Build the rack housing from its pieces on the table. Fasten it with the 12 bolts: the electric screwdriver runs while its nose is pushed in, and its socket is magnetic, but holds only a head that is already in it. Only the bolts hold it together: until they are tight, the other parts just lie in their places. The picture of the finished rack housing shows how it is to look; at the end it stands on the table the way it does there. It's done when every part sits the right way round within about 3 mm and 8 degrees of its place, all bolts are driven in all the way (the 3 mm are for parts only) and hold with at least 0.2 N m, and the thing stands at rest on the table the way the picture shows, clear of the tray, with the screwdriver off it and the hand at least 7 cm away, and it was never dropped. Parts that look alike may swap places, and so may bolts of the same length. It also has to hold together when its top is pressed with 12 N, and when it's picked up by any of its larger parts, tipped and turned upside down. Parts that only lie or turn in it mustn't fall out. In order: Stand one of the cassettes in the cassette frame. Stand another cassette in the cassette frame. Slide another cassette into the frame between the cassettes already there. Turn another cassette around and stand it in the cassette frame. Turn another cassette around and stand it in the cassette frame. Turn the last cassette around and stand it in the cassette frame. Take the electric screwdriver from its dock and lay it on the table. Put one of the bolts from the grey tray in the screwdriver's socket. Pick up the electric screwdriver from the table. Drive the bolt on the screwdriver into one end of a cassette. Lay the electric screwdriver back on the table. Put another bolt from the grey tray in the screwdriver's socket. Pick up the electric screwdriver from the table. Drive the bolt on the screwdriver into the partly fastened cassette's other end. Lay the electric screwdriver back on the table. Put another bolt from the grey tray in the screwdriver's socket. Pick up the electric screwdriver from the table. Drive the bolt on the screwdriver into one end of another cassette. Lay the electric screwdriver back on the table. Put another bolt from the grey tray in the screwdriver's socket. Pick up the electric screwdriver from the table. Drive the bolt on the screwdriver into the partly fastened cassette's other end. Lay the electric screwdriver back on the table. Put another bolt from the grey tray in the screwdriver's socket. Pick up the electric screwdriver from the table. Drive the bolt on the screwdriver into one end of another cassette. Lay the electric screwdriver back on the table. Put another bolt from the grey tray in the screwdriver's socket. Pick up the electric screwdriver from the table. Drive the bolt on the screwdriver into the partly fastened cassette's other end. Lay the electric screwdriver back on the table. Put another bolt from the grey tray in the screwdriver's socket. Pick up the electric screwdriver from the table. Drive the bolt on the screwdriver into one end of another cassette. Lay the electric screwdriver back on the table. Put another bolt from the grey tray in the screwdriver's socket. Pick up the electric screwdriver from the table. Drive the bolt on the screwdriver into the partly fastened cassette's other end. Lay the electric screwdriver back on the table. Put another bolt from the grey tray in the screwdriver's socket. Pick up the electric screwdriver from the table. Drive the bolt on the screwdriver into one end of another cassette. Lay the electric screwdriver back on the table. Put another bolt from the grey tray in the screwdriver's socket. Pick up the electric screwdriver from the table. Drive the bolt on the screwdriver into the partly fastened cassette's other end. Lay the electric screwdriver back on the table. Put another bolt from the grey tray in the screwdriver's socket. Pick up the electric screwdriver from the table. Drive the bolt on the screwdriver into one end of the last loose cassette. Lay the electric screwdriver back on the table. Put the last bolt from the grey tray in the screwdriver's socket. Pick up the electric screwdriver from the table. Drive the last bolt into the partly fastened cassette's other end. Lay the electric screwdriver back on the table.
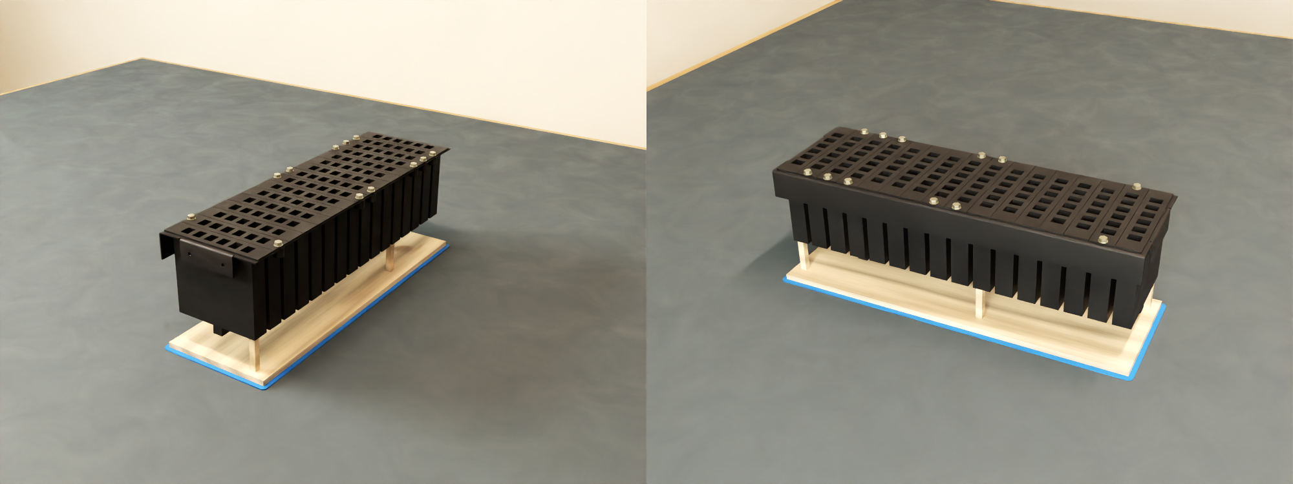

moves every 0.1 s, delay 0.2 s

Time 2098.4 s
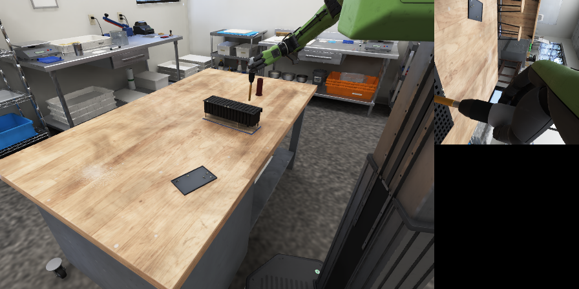C533 R542577538425551542450498413027t515524624i525567626m506565626r490543556e605508486

R513491490485498498500t500526492i498486496m500490496
R517495485480500496500t500525492i498487496
R518499483478502494500t501524493m500491497
R516501485478504492500i498488497
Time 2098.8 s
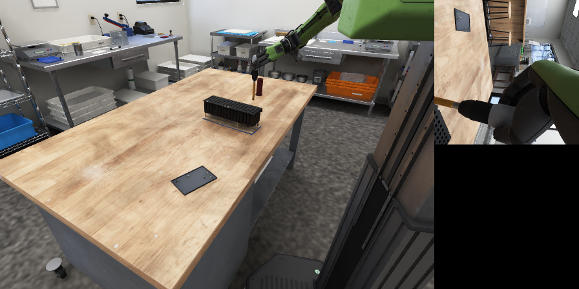C533 R546574535425558531453485413027t514523624i524566626m506565626r490543556e605506487

R512504487479505491500i499489497
R509506489481507490500t501523494
R506508490482508489500
R504509492482510488500t502523494
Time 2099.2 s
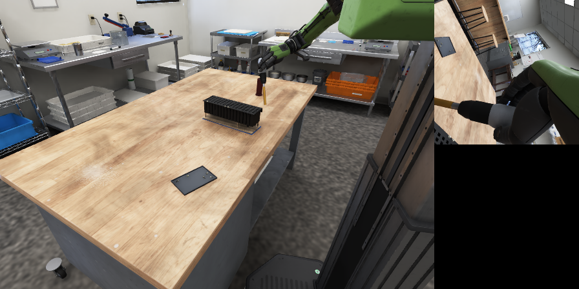C533 R552576528434574514444464425028t514523624i524566626m506566626r490543556e606505486

R502510494483511488500
R501510494484512488500
R500510494484513489500
R501510495484513489500t503523494
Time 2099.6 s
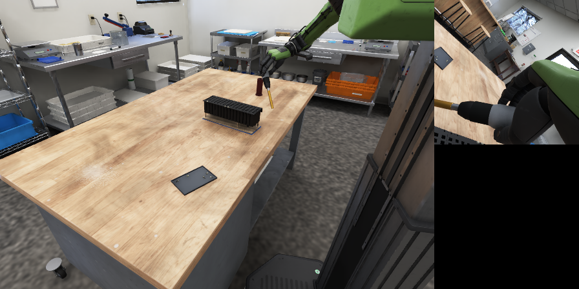C533 R554581525449586502427458446028t513523624i524566626m507565626r490543556e607504486

R501510495485514489500
R499510495485514489500
R497510496486515489500t504523494
R494510499488516490500
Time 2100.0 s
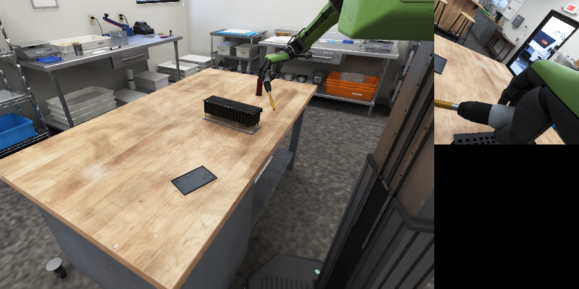C533 R555586522463592490412462472028t513523624i524566626m507565626r490543556e609504486

R489510505492518492500
R484508512496518494500
R479505519502516497500
R477503521506514499500
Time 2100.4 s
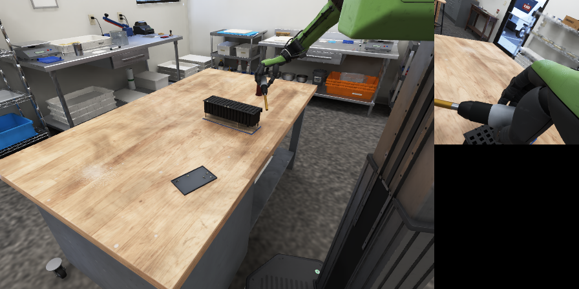C533 R552590522472595483404472501028t514523625i524566626m507565626r490543556e609503486

R481505519506513500500
R487508513505511501500t504523493
R494511506504509501500
R499511502502507501500
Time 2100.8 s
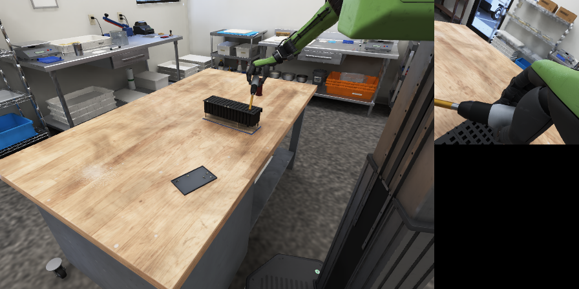C533 R543593531471596495406473519028t514523625i524566626m507565626r490543556e607505486

R501506500i498489497
R500501500t504523494
hold
hold
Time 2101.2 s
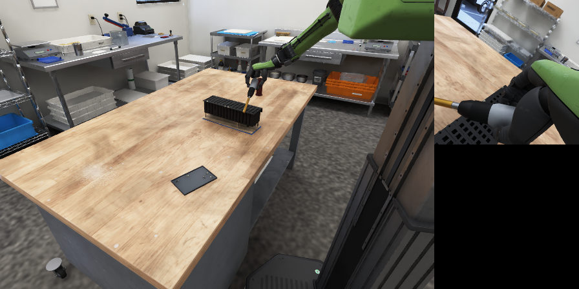C533 R542596532470595499408471526028t515523624i524566626m507566626r490543556e608510484

hold
R499499498 B500500505
R493497496500499500500 B500500515
R484495491501498500500 B500500529
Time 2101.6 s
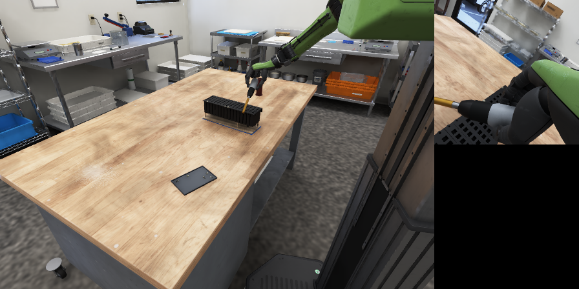C533 R542597532470595500408471526028t515523624i524567626m507565626r490543556e608510484

R476493486501497500500 B500500542
R473492482501496501500 B500500554
R475491481501496501500 B500500563
R480492482501496501500 B500500570
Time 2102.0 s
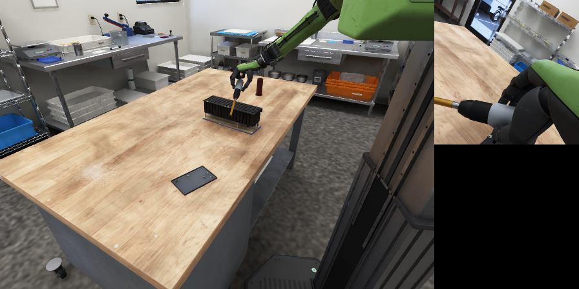C533 R519595522470595497405471513028t515523624i524567626m507565626r490543556e598509486

R486493485501497501500 B500500573
R491495489501498501500 B500500575
R495497493500499501500 B500500574
R499498497 B500500571
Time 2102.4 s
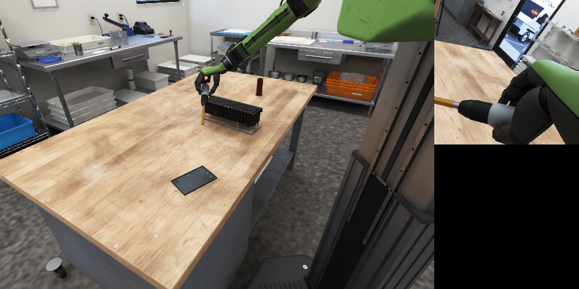C533 R482592496470595490406469488028t515523624i524567626m507565626r490543556e572507486

R503500503 B500500564
R506502509500501500500 B500500555
R508504515499503499500 B500500544
R510505520499503499500 B500500532
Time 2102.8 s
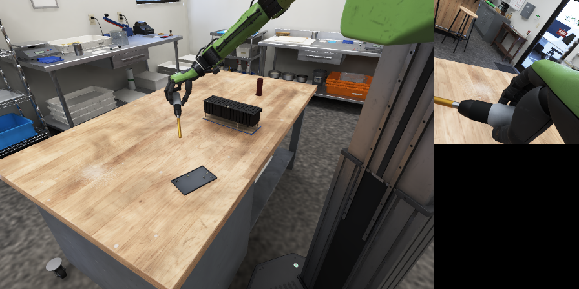C533 R457592471473595484410469468028t515523624i524567626m507565626r490543556e547507480

R511506525499504499500 B500500519
R513506528499504498500
R514505527499504498500
R511504521500503499500
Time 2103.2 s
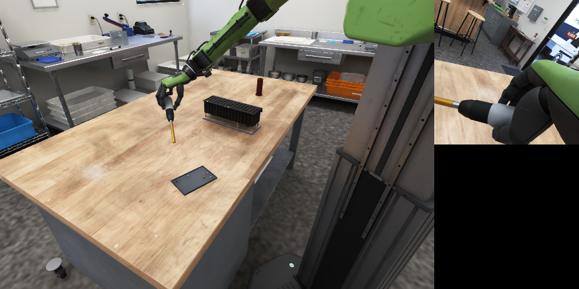C533 R452595469475595482411470466028t516524624i524567626m507565626r490543556e537508474

R506502512500502500500
R502500505
R501499500
hold
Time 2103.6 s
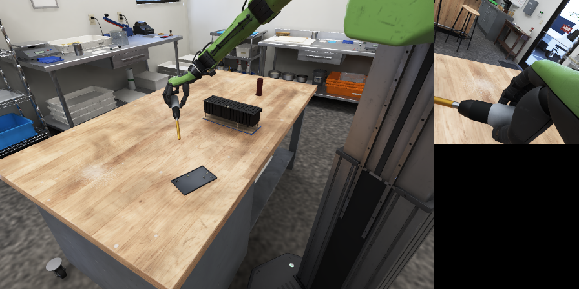C533 R456597477476595483409471469028t516523624i524567626m507565626r490543556e538510474

hold
hold
hold
Rt502522493
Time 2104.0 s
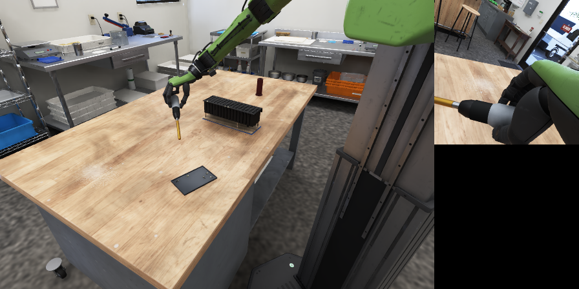C533 R457597477476595483409471469028t516523624i524567626m507565626r490543556e538510474

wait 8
Rm499491496
R501501500
R501508500e500510500
R500517499e499519500
R499524500e499525501
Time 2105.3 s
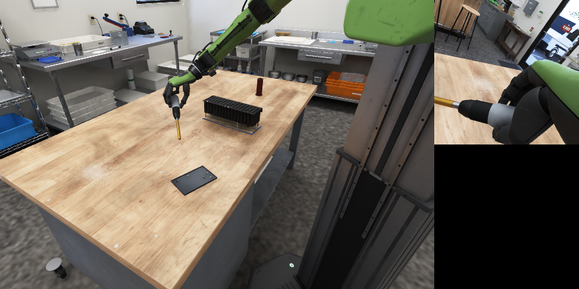C533 R457597477476595483409471469028t515523624i524567626m506565626r490543556e539510474

R499526500e499527501
R499524500e499525501
R499519500e498521501
R499511500
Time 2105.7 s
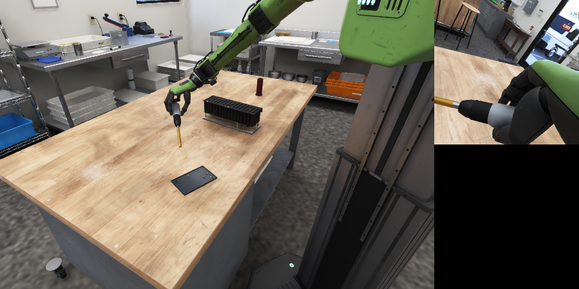C533 R457606477475595483409471470028t515523624i524567626m506565626r490543556e539520474

hold
hold
hold
hold
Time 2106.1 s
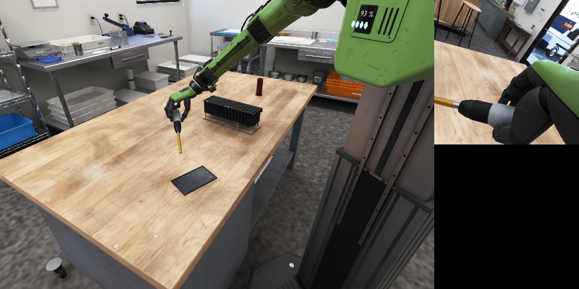C533 R456612477476595483409471469028t515523624i524567626m506565626r490543556e538526474

hold
hold
Rt501522494
R501501500499501500500
R502506500497506499500
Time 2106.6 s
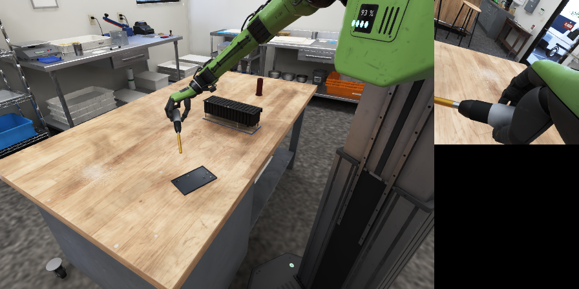C533 R457612477476595483409471469028t515523624i524567626m506565626r490543556e539525474

R502511499494512497500
R502517498491517496500
R502522496489520496500
R504524495489521496500
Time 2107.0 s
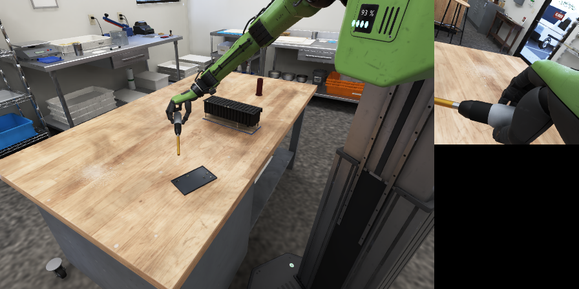C533 R457616477476595480405472482028t515523624i524566626m506565626r490543556e540528473

R504524493489522495500
R505525491488522495500
R505525490488520496500
R504523490490518497500
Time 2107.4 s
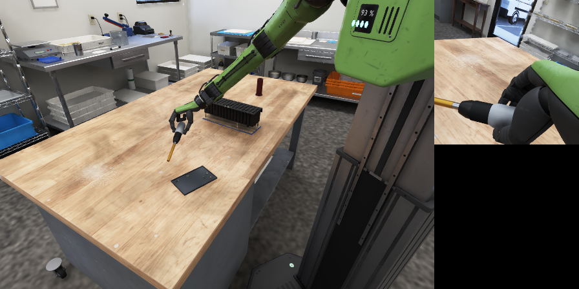C533 R459626474474593472404479518028t515523624i524566626m506565626r490543556e544537469

R503519491492515497500
R503515493494511498500
R503513495496507499500
R501512497
